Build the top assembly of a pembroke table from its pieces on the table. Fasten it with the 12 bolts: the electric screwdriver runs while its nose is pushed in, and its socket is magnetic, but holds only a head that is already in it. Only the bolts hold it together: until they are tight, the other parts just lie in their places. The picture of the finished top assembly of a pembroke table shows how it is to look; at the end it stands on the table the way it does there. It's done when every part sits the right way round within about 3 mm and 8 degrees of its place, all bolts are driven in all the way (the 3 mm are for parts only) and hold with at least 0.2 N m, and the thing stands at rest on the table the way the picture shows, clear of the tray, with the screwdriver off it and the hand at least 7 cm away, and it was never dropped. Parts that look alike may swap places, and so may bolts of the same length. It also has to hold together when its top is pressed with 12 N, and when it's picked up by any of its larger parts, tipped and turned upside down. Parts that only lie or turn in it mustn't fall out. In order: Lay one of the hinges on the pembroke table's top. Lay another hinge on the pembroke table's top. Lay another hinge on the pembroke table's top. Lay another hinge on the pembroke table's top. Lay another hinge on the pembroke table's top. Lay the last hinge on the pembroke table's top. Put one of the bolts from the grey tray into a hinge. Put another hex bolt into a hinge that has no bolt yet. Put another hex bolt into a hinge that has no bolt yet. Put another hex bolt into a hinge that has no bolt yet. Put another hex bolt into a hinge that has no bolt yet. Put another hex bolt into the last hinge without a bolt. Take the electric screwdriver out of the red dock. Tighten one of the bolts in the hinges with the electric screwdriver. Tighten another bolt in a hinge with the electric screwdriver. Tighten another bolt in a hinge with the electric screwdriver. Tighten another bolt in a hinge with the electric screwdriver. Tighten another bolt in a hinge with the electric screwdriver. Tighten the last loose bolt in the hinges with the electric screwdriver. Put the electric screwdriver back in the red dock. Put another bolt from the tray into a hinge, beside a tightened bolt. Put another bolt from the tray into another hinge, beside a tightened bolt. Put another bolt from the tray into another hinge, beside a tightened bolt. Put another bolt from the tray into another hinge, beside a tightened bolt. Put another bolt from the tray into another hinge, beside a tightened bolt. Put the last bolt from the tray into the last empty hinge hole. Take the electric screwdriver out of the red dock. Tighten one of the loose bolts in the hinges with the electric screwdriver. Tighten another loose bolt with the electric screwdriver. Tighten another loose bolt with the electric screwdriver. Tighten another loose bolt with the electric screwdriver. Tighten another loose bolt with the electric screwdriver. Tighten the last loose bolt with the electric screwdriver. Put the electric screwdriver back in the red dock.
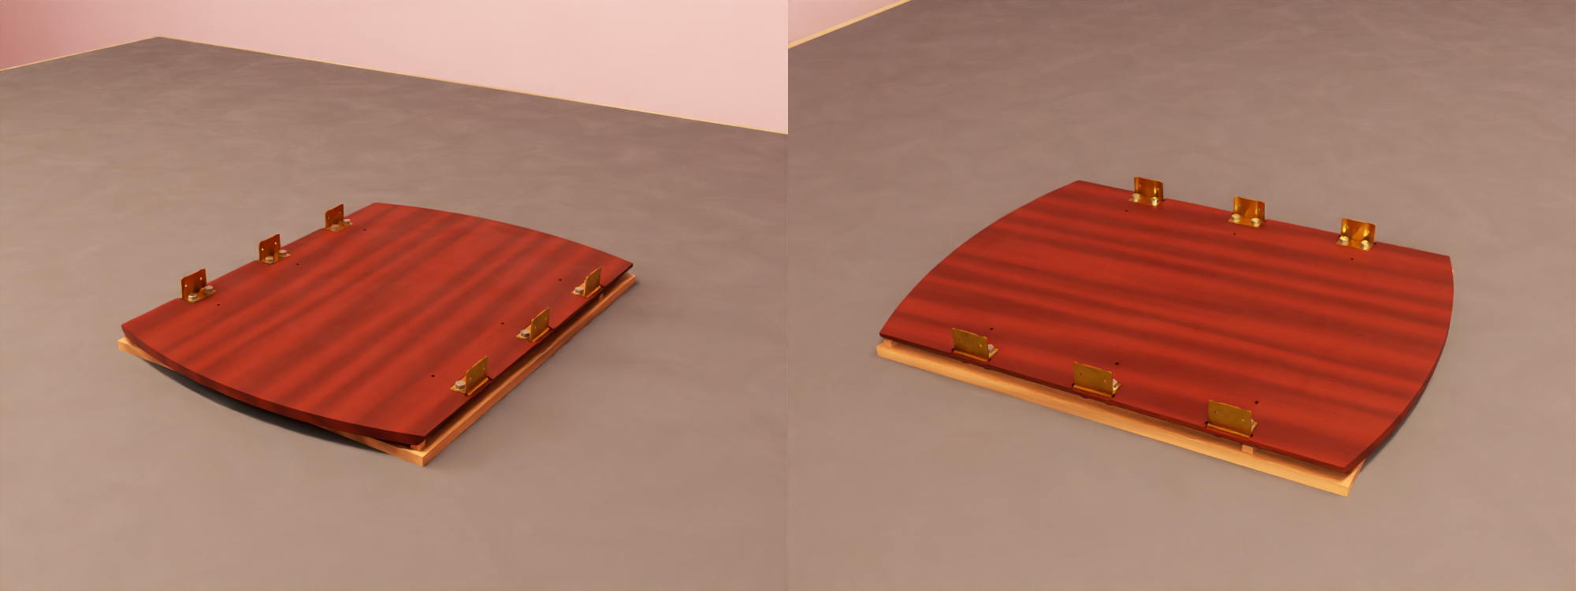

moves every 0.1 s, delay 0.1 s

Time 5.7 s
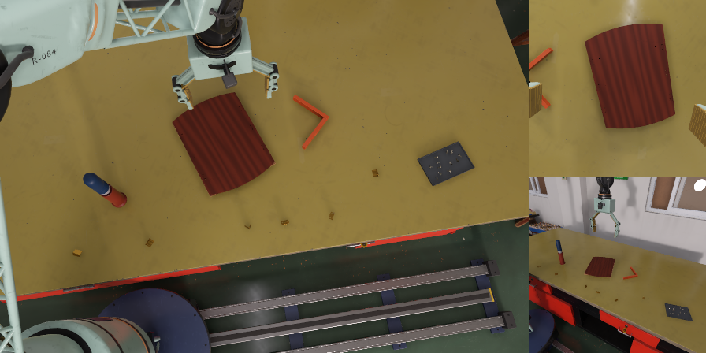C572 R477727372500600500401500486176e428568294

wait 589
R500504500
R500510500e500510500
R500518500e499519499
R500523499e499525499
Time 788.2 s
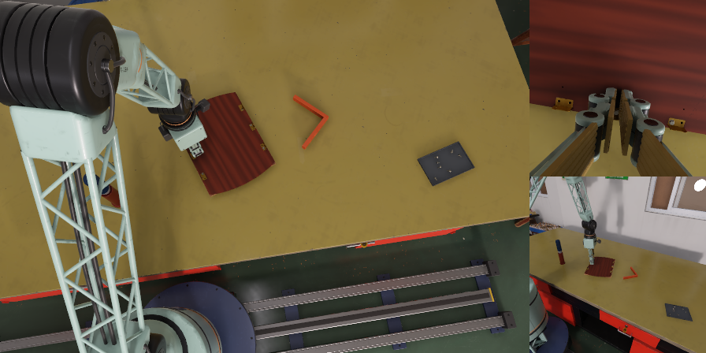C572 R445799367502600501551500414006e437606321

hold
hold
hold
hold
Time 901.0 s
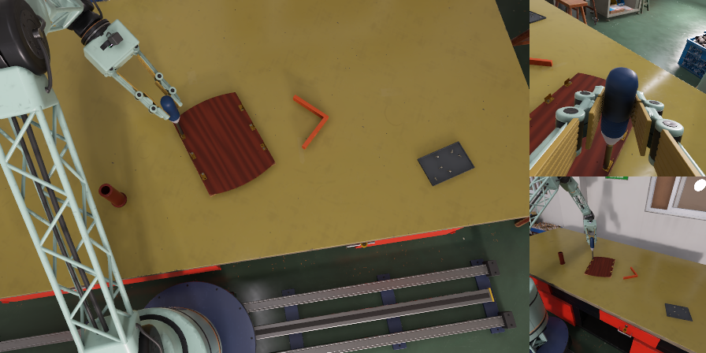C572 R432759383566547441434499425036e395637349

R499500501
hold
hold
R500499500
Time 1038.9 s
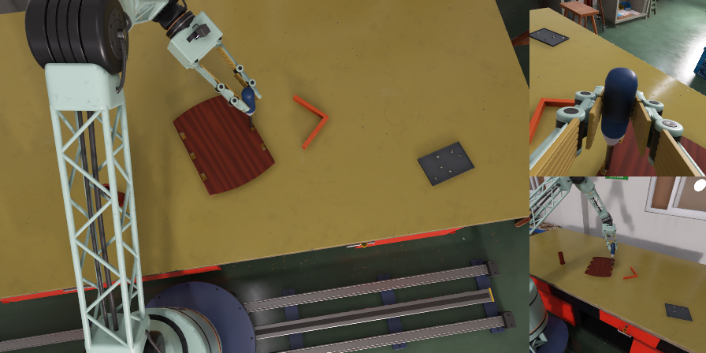C572 R486758388566546441433501426035e428637352

R499501504
hold
hold
R500501500
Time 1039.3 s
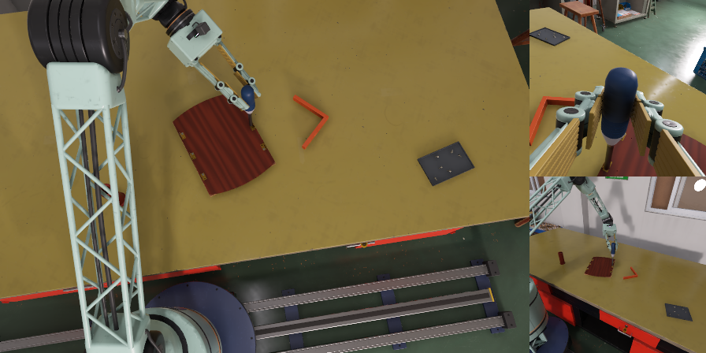C572 R486758390566546441433501426035e428638353

hold
hold
R500500500
hold
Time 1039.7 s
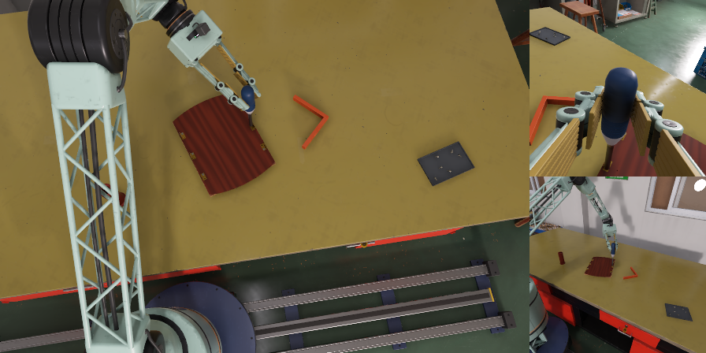C572 R486758390566546441433501426035e428638353

R499500499
hold
R500499500
R501499501
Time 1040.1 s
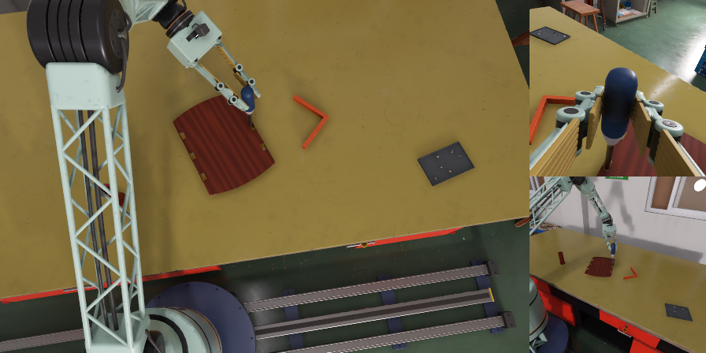C572 R486759389566547441433501425035e428638353

hold
R500499501
R499499501
R498500501
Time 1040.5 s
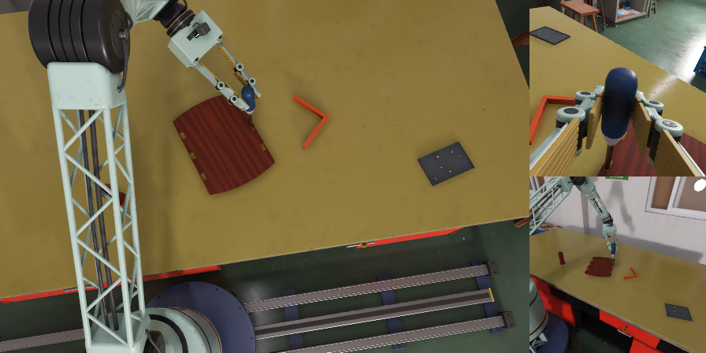C572 R486759390566547441433501426035e428638353

hold
hold
hold
R500499499
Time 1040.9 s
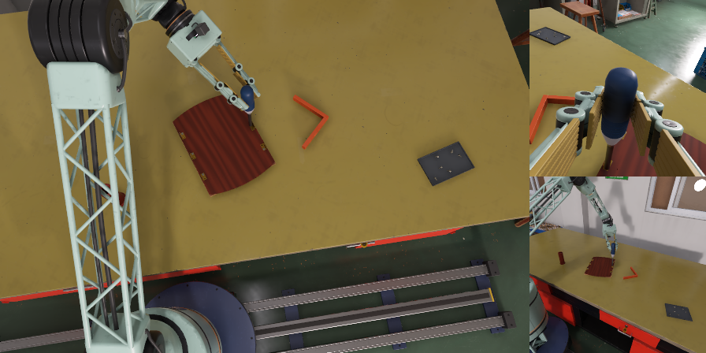C572 R485759390566546441433501426035e427639354

hold
hold
hold
hold
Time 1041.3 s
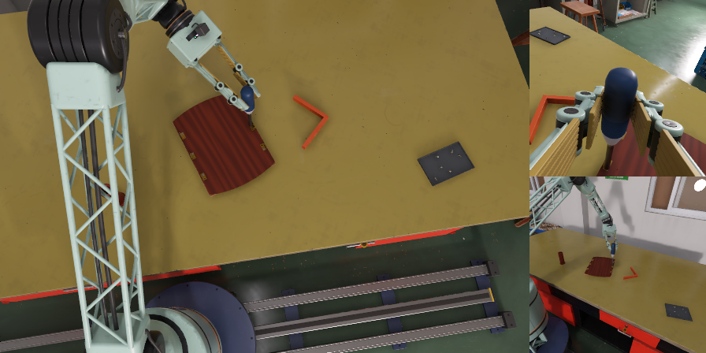C572 R485759390566546441433501426035e427638354

hold
hold
R500499500
hold
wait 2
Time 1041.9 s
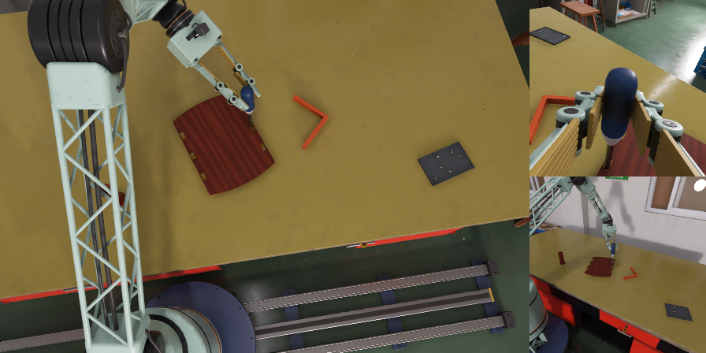C572 R485759390566546441433501426035e428638354

hold
hold
hold
hold
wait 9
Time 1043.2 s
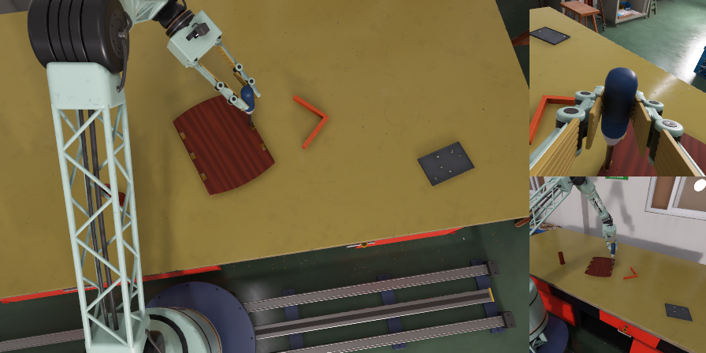C572 R485759390566546441433501426035e428638354

hold
hold
hold
hold
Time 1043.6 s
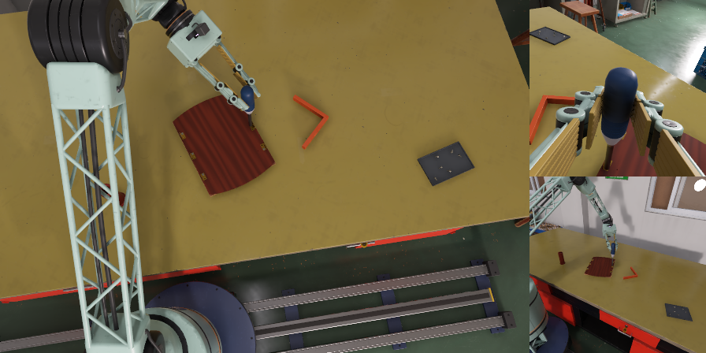C572 R485759390566546441433501426035e428638354

hold
hold
hold
hold
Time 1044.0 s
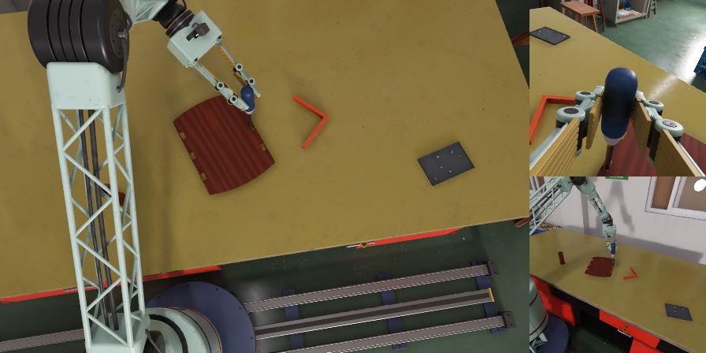C572 R485759390566546441433501426035e428638354

hold
hold
hold
hold
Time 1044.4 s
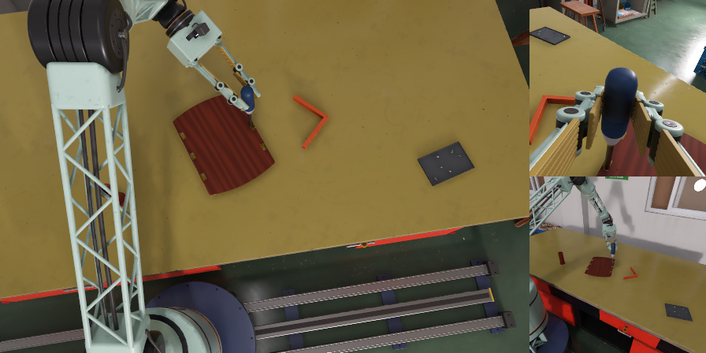C572 R485759390566546441433501426035e428638354

hold
hold
hold
hold
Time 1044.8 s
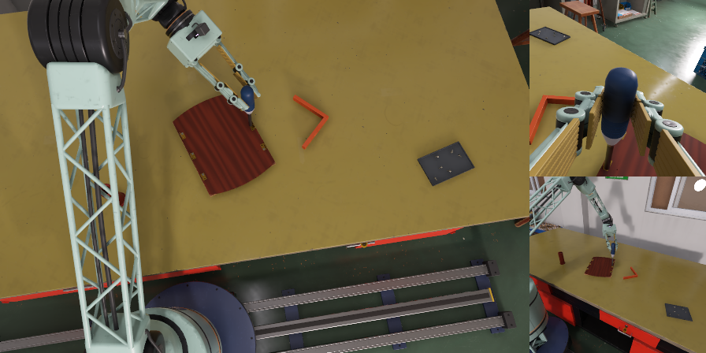C572 R485759390566546441433501426035e428638354

hold
hold
hold
hold
hold
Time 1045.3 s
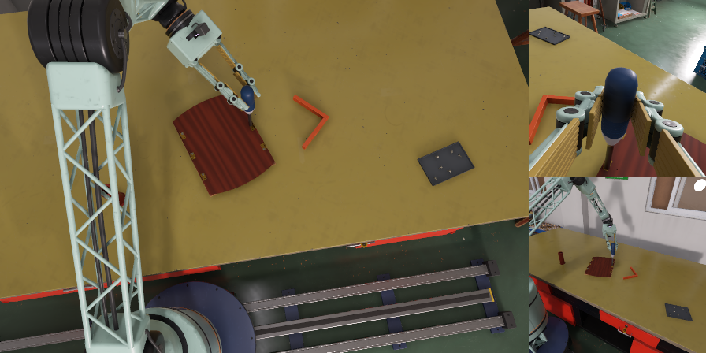C572 R485759390566546441433501426035e428638354

hold
hold
hold
hold
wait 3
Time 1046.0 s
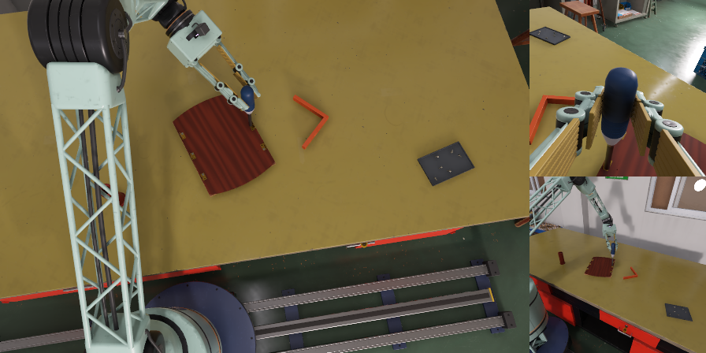C572 R485759390566546441433501426035e428638354

hold
hold
hold
hold
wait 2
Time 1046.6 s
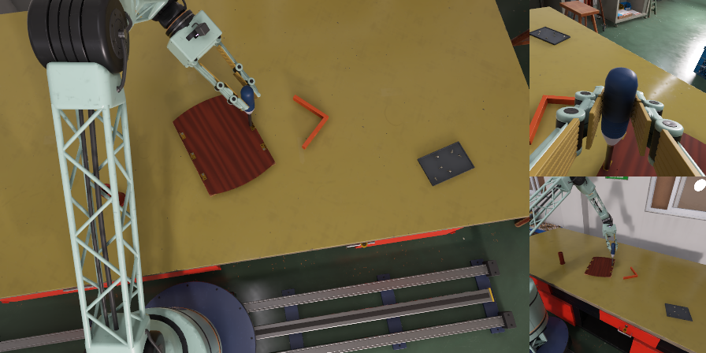C572 R485759390566546441433501426035e428638354

hold
hold
hold
hold
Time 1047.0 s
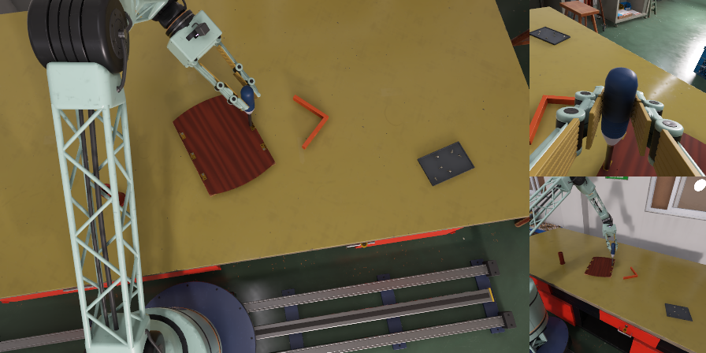C572 R485759390566546441433501426035e428638354

hold
hold
hold
hold
